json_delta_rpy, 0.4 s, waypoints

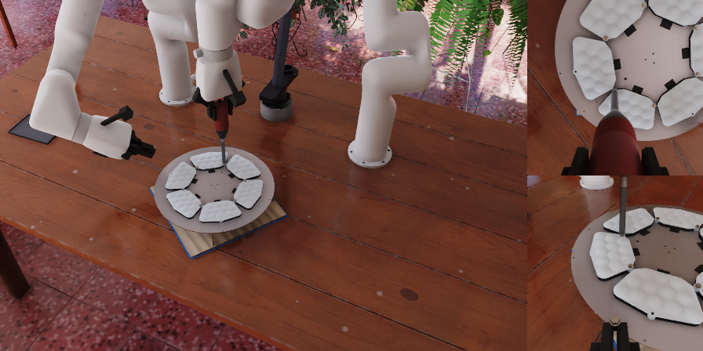R 433 -175 119, -44 75 -49, 86 50 0, 2. L 339 6 252, 1 -1 -100, 85 -52 1, 36. Camera 1195 552 1015, -64 -32 -70, -44 90 0

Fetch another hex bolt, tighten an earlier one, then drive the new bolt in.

{"right": {"position": {"x": 0.0, "y": 0.1, "z": 0.1}, "grip": 0.00}, "left": {"position": {"x": -0.8, "y": -0.8, "z": 19.7}, "rotation": {"roll": 0.2, "pitch": 0.3, "yaw": 0.0}, "grip": 0.00}}
